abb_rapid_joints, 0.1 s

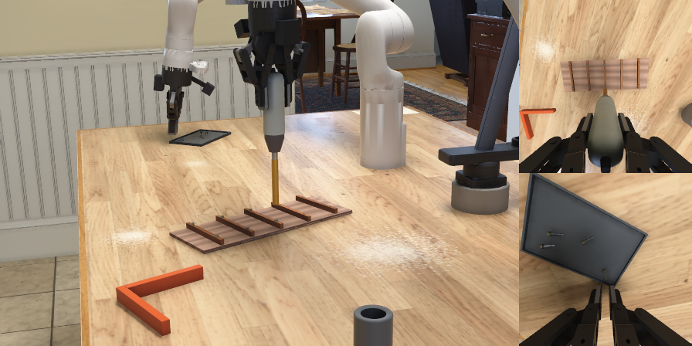R joints -72 58 -52 90 53 51 169, 469 -702 47, 13 -3 -99, 26 97 0, 10. L joints 29 25 -21 91 9 66 17, 382 16 235, 0 0 -100, -94 -35 0, 36. Camera 678 1230 450, -21 -94 -27, -97 22 -3
T_ROB_R: MoveAbsJ [-72.5,58.1,-51.9,89.7,53.2,51.1,169.5], vmax, fine, tool0;
T_ROB_R: g_MoveTo 10.0;
T_ROB_L: MoveAbsJ [29.4,24.5,-21.3,91.1,9.4,66.0,17.0], vmax, fine, tool0;
T_ROB_L: g_MoveTo 35.6;

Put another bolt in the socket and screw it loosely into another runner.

T_ROB_R: MoveAbsJ [-77.5,55.8,-51.5,99.0,59.2,38.5,164.0], vmax, fine, tool0;
T_ROB_L: MoveAbsJ [29.5,24.5,-21.3,91.0,9.4,66.2,17.0], vmax, fine, tool0;
T_ROB_L: g_MoveTo 25.8;
